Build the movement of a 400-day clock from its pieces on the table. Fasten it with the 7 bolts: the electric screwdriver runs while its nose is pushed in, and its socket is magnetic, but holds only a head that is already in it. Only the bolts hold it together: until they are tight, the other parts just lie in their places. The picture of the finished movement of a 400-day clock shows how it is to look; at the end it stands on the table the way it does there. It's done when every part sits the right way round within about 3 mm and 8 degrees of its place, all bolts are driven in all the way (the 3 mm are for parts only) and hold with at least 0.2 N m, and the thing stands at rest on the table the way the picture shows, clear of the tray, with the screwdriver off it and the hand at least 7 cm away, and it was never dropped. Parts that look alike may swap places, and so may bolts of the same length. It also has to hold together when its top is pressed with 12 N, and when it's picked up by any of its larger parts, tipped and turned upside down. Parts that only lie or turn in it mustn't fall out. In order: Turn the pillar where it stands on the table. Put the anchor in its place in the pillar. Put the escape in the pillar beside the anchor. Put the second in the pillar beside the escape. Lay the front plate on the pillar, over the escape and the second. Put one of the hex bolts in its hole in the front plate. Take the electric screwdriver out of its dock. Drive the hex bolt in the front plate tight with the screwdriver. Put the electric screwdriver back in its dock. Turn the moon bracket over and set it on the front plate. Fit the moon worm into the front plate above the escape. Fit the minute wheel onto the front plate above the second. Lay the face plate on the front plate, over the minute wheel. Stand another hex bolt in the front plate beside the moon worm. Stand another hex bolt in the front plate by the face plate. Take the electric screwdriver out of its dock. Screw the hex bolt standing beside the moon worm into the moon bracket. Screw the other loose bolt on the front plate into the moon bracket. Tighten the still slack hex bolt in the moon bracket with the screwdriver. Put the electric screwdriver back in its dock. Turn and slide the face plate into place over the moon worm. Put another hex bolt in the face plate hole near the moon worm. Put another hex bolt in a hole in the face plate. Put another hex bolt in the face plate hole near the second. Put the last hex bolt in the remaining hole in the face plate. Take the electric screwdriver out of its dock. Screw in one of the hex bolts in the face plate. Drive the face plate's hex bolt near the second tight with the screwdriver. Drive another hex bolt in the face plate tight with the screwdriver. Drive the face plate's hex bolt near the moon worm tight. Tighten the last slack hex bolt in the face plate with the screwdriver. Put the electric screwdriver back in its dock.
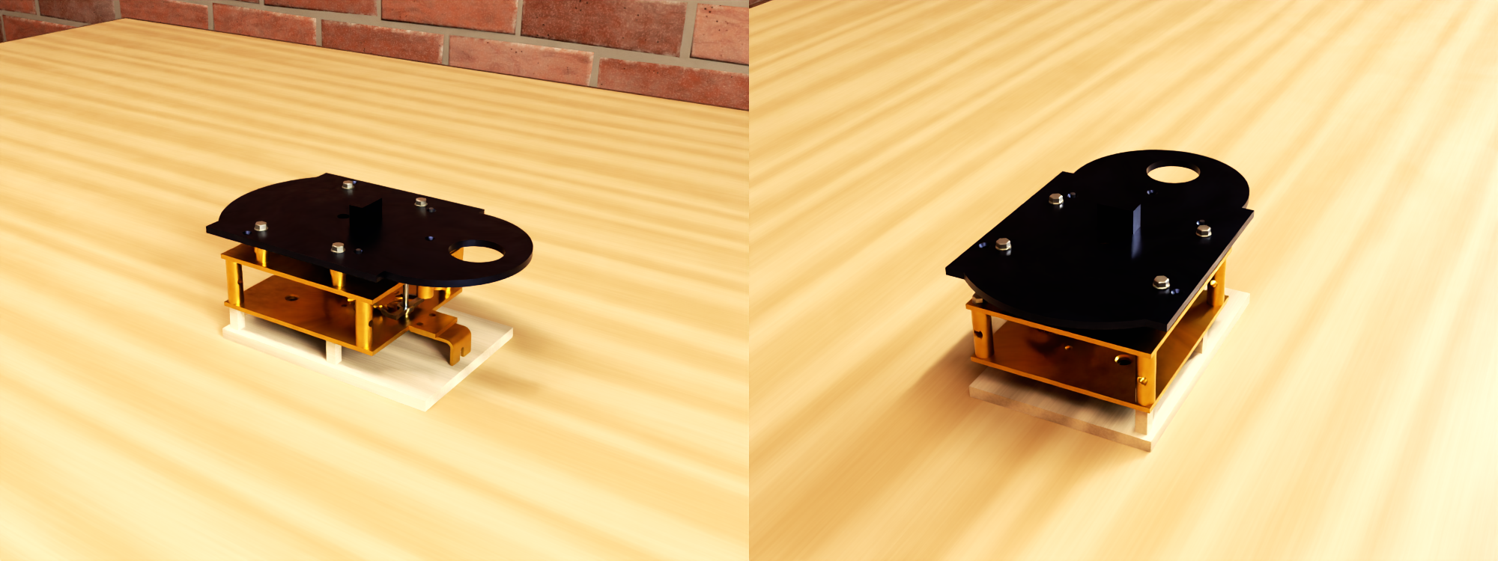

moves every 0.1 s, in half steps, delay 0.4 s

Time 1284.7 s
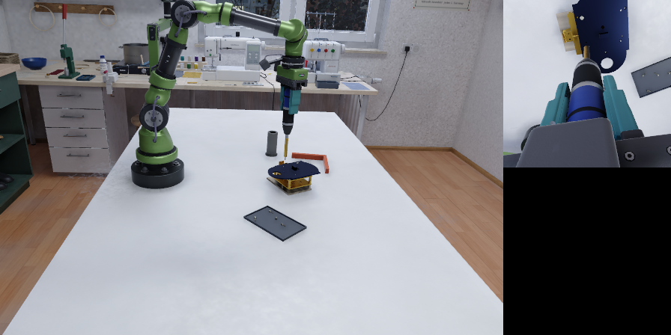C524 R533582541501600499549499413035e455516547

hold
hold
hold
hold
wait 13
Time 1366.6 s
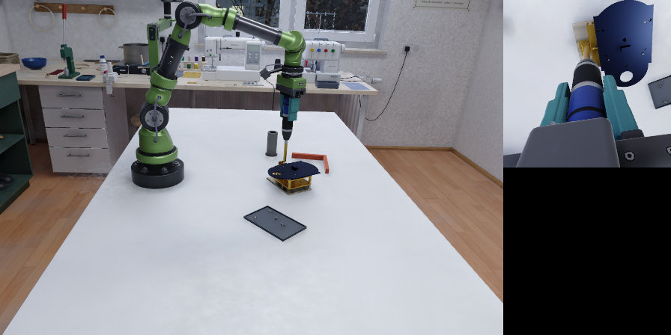C524 R534590551501600500549499413035e458517549

hold
hold
hold
hold
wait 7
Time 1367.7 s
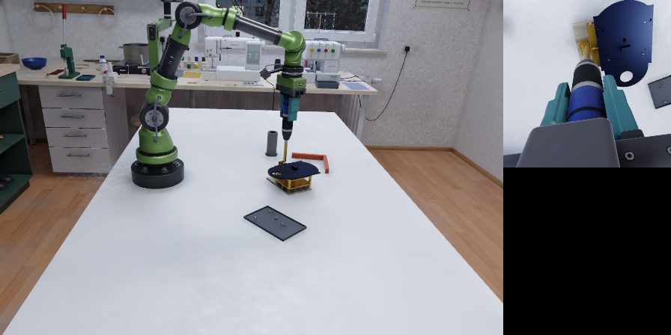C524 R534590551501600500549499413035e458517549

hold
hold
hold
hold
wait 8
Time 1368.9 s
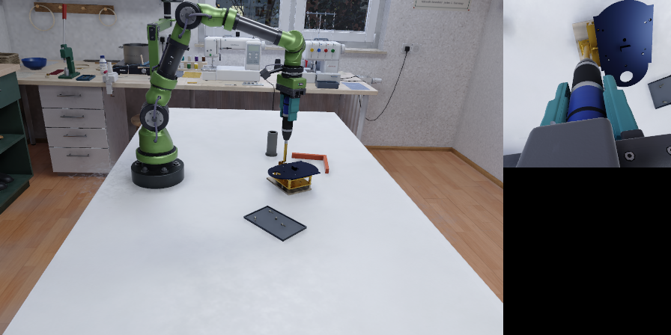C524 R534590551501600500549499413035e458517549

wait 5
R498498499501500498500
R497500498
hold
hold
hold
hold
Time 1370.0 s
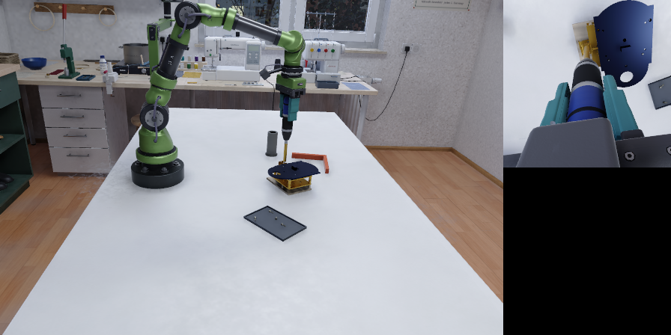C524 R533591551502600500549499413035e457517549

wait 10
R502498501
R503498502499500502500
hold
hold
hold
hold
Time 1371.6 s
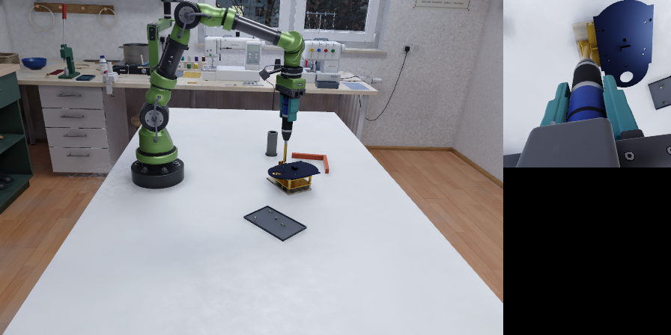C524 R533591551501600500549500413035e457517549

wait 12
R500502500
R500508500
R500508500
hold
hold
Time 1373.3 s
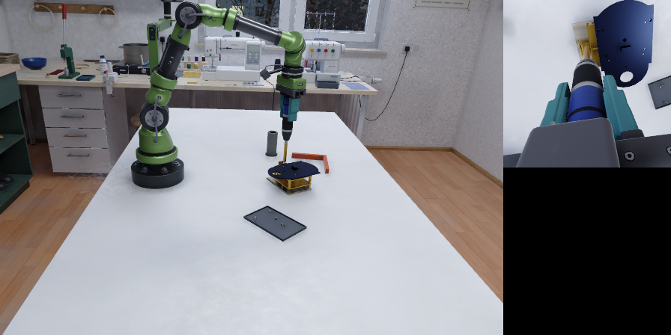C524 R534591551501600500549499413035e458517549

hold
hold
hold
hold
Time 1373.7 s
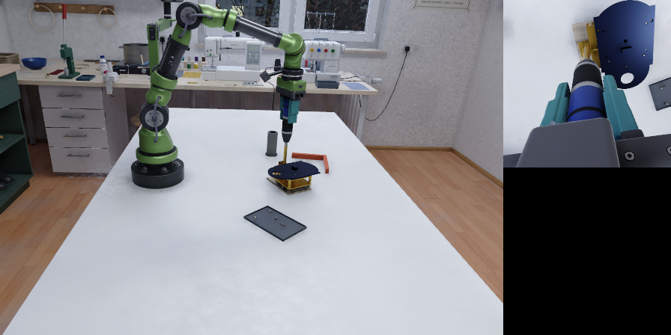C524 R534592551501600500549499413035e458518549

hold
hold
hold
hold
hold
hold
hold
hold
hold
hold
hold
hold
hold
hold
R502498501499500502500
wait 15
R498498499501500498500
hold
hold
hold
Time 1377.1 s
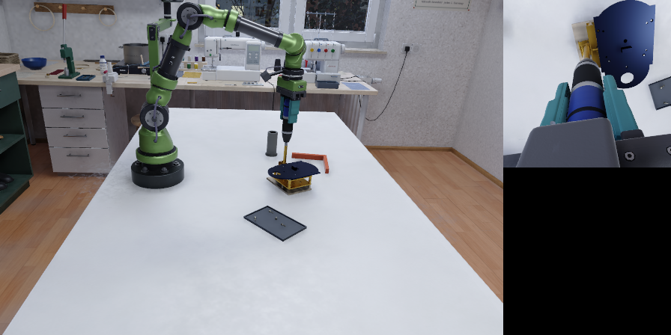C524 R534592551500600499549499413035e459518549

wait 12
R500506500
R500514500
R500512500
hold
hold
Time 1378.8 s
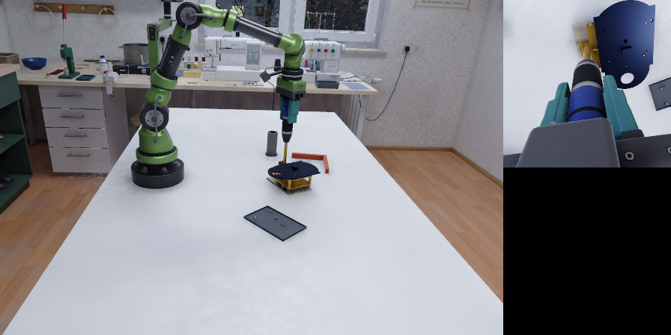C524 R534593551501600500549499413035e458518549

hold
hold
hold
hold
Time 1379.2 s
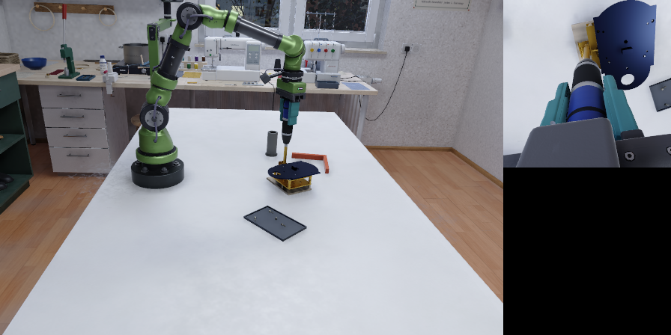C524 R534594551501600500549500413035e458518549

hold
hold
hold
hold
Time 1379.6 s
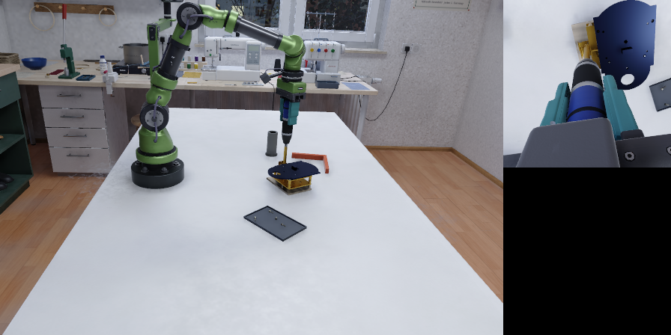C524 R534594551501600500549499413035e458518549

hold
hold
hold
hold
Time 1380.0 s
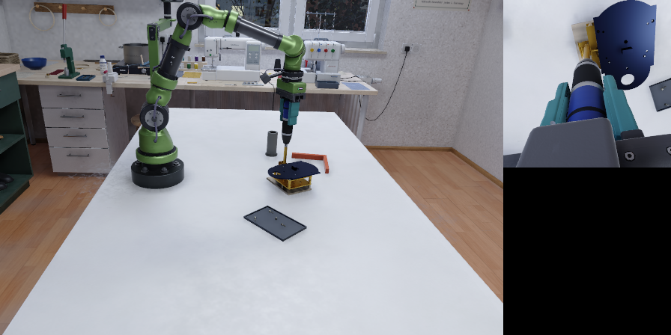C524 R534594551501600500549499413035e458518549

hold
hold
hold
hold
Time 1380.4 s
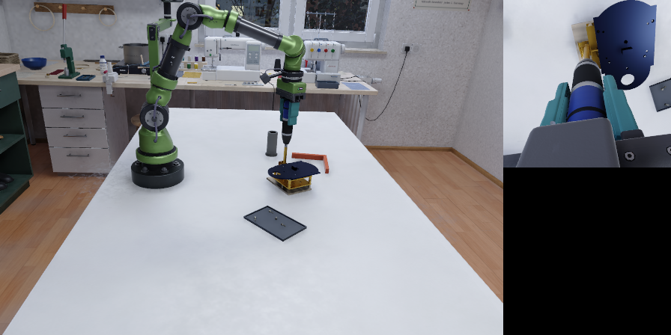C524 R534594551501600500549499413035e458518549

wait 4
R500506500
hold
R500508500
R500510500
R500510500
